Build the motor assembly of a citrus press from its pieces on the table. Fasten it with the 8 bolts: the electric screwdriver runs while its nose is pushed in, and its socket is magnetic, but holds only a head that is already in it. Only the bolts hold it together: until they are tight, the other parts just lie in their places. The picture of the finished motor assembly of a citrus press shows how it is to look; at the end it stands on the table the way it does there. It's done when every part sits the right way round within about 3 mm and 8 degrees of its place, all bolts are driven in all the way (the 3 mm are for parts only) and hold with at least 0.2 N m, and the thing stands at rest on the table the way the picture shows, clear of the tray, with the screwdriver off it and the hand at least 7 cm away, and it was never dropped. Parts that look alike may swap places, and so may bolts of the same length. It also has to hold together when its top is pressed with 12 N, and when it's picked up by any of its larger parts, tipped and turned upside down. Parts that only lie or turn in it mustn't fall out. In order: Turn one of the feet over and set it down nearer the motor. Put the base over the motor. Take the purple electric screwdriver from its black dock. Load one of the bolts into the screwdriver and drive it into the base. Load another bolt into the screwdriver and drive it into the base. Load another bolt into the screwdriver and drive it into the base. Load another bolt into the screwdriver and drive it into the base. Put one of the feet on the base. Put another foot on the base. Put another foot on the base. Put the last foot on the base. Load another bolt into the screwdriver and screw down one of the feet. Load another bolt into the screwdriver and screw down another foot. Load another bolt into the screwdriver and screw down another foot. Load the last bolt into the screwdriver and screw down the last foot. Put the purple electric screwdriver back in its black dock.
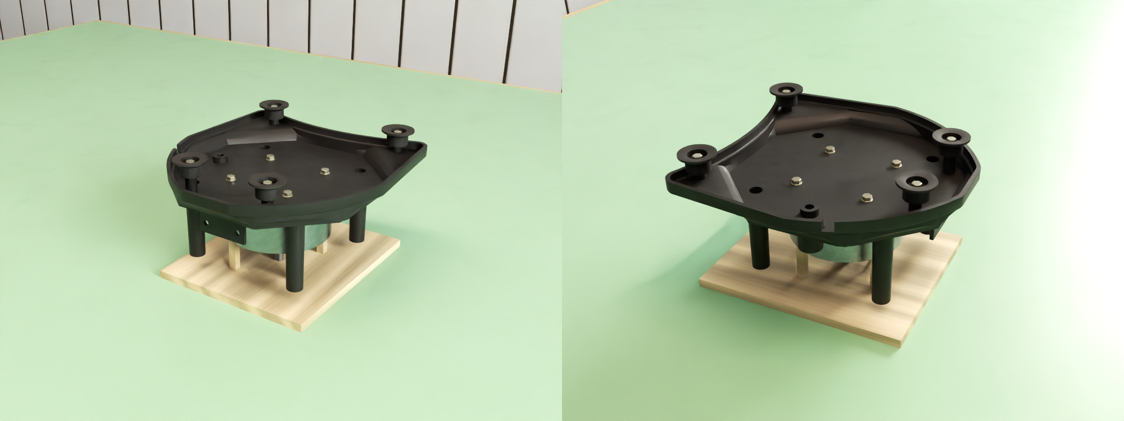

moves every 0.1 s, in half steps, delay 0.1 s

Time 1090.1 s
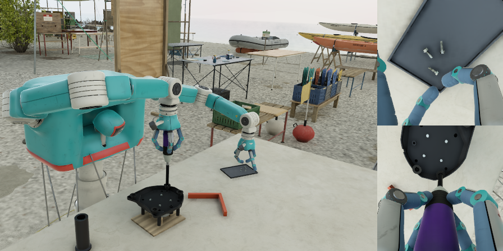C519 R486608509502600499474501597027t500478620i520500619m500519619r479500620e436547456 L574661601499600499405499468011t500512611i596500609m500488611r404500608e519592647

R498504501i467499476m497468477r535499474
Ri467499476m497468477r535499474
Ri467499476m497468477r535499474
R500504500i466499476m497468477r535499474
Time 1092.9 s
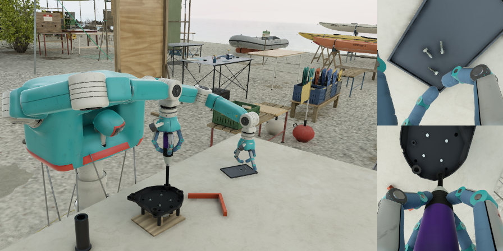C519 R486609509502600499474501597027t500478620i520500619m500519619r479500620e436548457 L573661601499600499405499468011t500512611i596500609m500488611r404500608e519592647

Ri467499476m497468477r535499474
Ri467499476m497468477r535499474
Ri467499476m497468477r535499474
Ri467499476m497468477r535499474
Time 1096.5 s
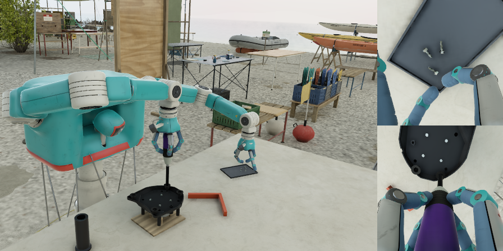C519 R486610509502600499474501597027t500478620i520500619m500519619r479500619e436547457 L573661601499600499405499468011t500512611i596500609m500488611r404500608e519592647

Ri467499476m497468477r535499473
Ri467499476m497468477r535499473
Ri467499476m497468477r535499473
Ri467499476m497468477r535499473
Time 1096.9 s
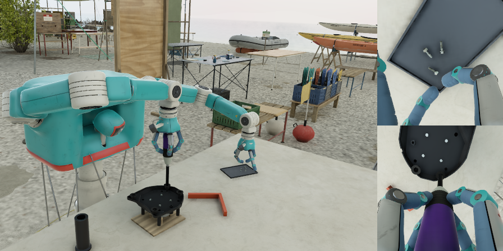C519 R486610509502600499474501597027t500478620i520500619m500519619r479500619e436547457 L573661601499600499405499468011t500512611i596500609m500488611r404500608e519592647

Ri467499476m497468477r535499473
Ri467499476m497468477r535499473
Ri467499476m497468477r535499473
Ri467499476m497468477r535499473
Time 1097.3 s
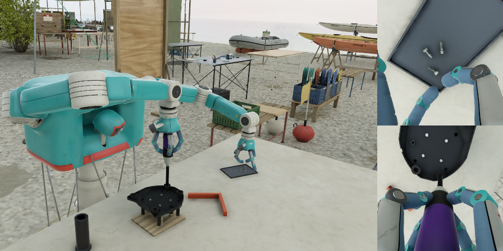C519 R486610509502600499474501597027t500478620i520500619m500519619r479500619e436547457 L573661601499600499405499468011t500512611i596500609m500488611r404500608e519592647

Ri467499476m497468477r535499473
Ri467499476m497468477r535499473
Ri467499476m497468477r535499473
Ri467499476m497468477r535499473
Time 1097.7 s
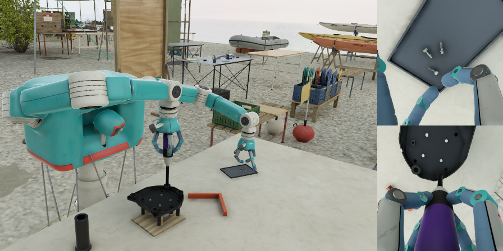C519 R486610509502600499474501597027t500478620i520500619m500519619r479500619e436547457 L573661601499600499405499468011t500512611i596500609m500488611r404500608e519592647

Ri467499475m497468476r535499473
Ri467499475m497468476r535499473
Ri467499476m497468477r535499473
Ri467499476m497468477r535499473
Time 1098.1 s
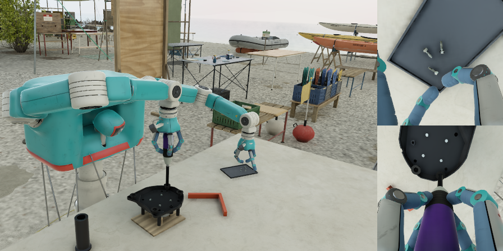C519 R486610509502600499474501597027t500478620i520500619m500519619r479500619e436547457 L573661601499600499405499468011t500512611i596500609m500488611r404500608e519592647

Ri467499476m497468477r535499473
Ri467499476m497468477r535499473
Ri467499476m497468477r535499473
Ri467499476m497468477r535499473
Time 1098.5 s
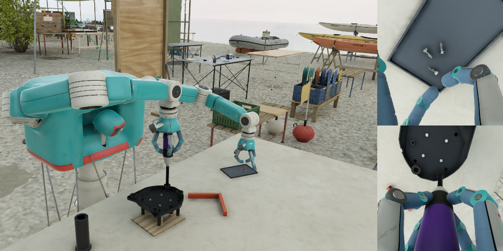C519 R486610509502600499474501597027t500478620i520500619m500519619r479500619e436547457 L573661601499600499405499468011t500512611i596500609m500488611r404500608e519592647

Ri467499476m497468477r535499473
Ri467499476m497468477r535499473
Ri467499476m497468477r535499473
Ri467499476m497468477r535499473
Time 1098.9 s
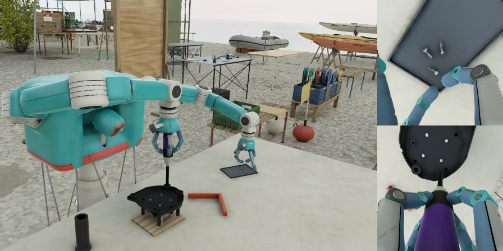C519 R486610509502600499474501597027t500478620i520500619m500519619r479500619e436547457 L573661601499600499405499468011t500512611i596500609m500488611r404500608e519592647

Ri467499476m497468477r535499473
Ri467499476m497468476r535499473
Ri467499476m497468476r535499473
Ri467499476m497468477r535499473
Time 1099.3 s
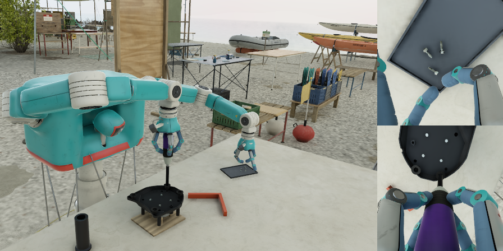C519 R486610509502600499474501597027t500478620i520500619m500519619r479500619e436547457 L573661601499600499405499468011t500512611i596500609m500488611r404500608e519592647

Ri467499476m497468477r535499473
Ri467499476m497468477r535499473
Ri467499476m497468476r535499473
Ri467499476m497468476r535499473
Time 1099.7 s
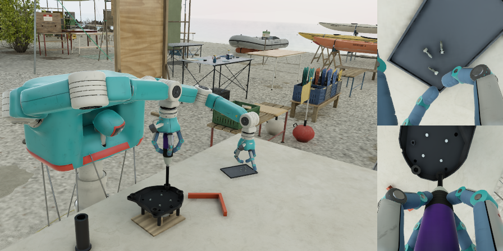C519 R486610509502600499474501597027t500478620i520500619m500519619r479500619e436547457 L573661601499600499405499468011t500512611i596500609m500488611r404500608e519592647

Ri467499476m497468476r535499473
Ri467499476m497468477r535499473
Ri467499476m497468477r535499473
Ri467499476m497468476r535499473
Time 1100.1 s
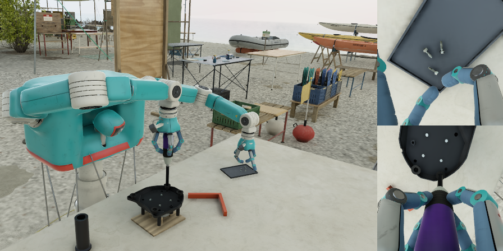C519 R486610509502600499474501597027t500478620i520500619m500519619r479500619e436547457 L573661601499600499405499468011t500512611i596500609m500488611r404500608e519592647

Ri467499476m497468476r535499473
Ri467499476m497468476r535499473
Ri467499476m497468476r535499473
Ri467499476m497468476r535499473
